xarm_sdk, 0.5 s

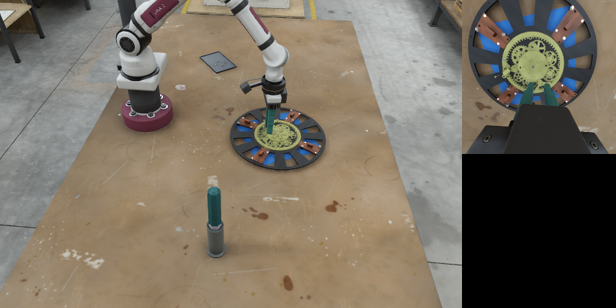R 415 -86 819, -1 -1 -100, 17 -99 1, 22. Camera 385 -996 1563, -7 72 -69, 100 10 0
arm.set_servo_cartesian([415.2, -86.1, 819.3, 179.6, 0.5, 9.7])
arm.set_gripper_position(230)

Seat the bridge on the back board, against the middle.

arm.set_servo_cartesian([430.5, -26.1, 821.4, 179.6, -0.1, -32.6])
arm.set_gripper_position(273)
